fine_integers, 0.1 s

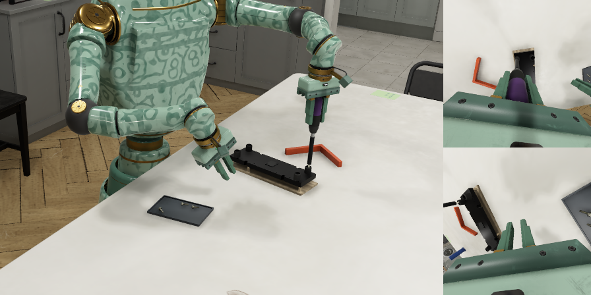R 529 -103 78, 10 48 -87, -1 -87 -49, 16. L 613 137 205, 0 0 -100, -21 -98 0, 31. Base. Camera 1615 -1150 851, -66 62 -42, 67 74 5
52941,-10332,7766,-26306,537,-1313,1598,61286,13742,20491,31227,-3270,-17,3053,0,0,0

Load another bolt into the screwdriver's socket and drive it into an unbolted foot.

53256,-13090,7447,-27205,-3459,-2416,1598,61197,13666,20412,31230,-3288,-15,31,0,1,0
